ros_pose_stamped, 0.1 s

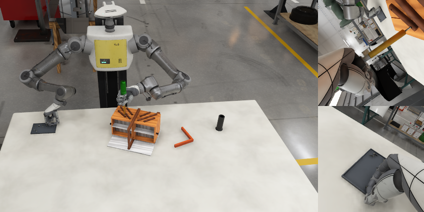R 491 -386 6, 19 12 -97, 15 -98 -9, 0, tips 19 44 122, 20 57 123, 7 47 74, -11 44 67. L 691 33 287, 89 -44 -11, 45 89 10, 0, tips 23 -65 115, 22 -42 71, 6 -40 72, -10 -37 66. Base. Camera 2077 -5 1333, -78 15 -60, 15 99 5
right_pose: {position: {x: 0.4913, y: -0.3861, z: 0.0059}, orientation: {x: -0.991, y: -0.072, z: -0.101, w: 0.052}}
right_gripper: {position: 0.0000}
right_thumb: {thumb_x: 0.0187, thumb_y: 0.0445, thumb_z: 0.1221}
right_index: {index_x: 0.0195, index_y: 0.0570, index_z: 0.1233}
right_middle: {middle_x: 0.0073, middle_y: 0.0473, middle_z: 0.0742}
right_ring: {ring_x: -0.0106, ring_y: 0.0439, ring_z: 0.0667}
left_pose: {position: {x: 0.6908, y: 0.0332, z: 0.2872}, orientation: {x: 0.205, y: 0.716, z: -0.121, w: 0.656}}
left_gripper: {position: 0.0000}
left_thumb: {thumb_x: 0.0226, thumb_y: -0.0646, thumb_z: 0.1150}
left_index: {index_x: 0.0219, index_y: -0.0422, index_z: 0.0714}
left_middle: {middle_x: 0.0055, middle_y: -0.0405, middle_z: 0.0719}
left_ring: {ring_x: -0.0099, ring_y: -0.0372, ring_z: 0.0656}
base: {forward: 0.0000, left: 0.0000, turn_left: 0.000}

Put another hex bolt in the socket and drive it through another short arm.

right_pose: {position: {x: 0.4915, y: -0.3862, z: 0.0048}, orientation: {x: -0.991, y: -0.072, z: -0.101, w: 0.052}}
right_thumb: {thumb_x: 0.0177, thumb_y: 0.0454, thumb_z: 0.1219}
right_index: {index_x: 0.0196, index_y: 0.0557, index_z: 0.1230}
right_middle: {middle_x: 0.0072, middle_y: 0.0476, middle_z: 0.0739}
right_ring: {ring_x: -0.0106, ring_y: 0.0439, ring_z: 0.0668}
left_pose: {position: {x: 0.6917, y: 0.0338, z: 0.2853}, orientation: {x: 0.205, y: 0.718, z: -0.121, w: 0.654}}
left_thumb: {thumb_x: 0.0245, thumb_y: -0.0712, thumb_z: 0.1097}
left_index: {index_x: 0.0225, index_y: -0.0492, index_z: 0.0597}
left_middle: {middle_x: 0.0052, middle_y: -0.0504, middle_z: 0.0639}
left_ring: {ring_x: -0.0105, ring_y: -0.0471, ring_z: 0.0584}
base: {forward: 0.0000, left: -0.0001, turn_left: 0.000}
